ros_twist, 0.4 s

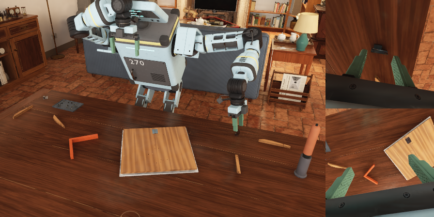R 429 42 382, 0 0 -100, 0 100 0, 110. L 345 589 49, 5 17 -98, -95 32 1, 50. Base. Camera 1526 624 784, -82 -29 -50, -34 94 1

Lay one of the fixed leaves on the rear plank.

right_twist: {linear: {x: 0.000, y: 0.000, z: 0.000}, angular: {x: 0.00, y: 0.00, z: 0.00}}
right_gripper: {position: 0.110}
left_twist: {linear: {x: 0.004, y: 0.003, z: -0.055}, angular: {x: 0.03, y: -0.03, z: 0.08}}
left_gripper: {position: 0.050}
cmd_vel: {linear: {x: 0.000, y: 0.000}, angular: {z: 0.000}}
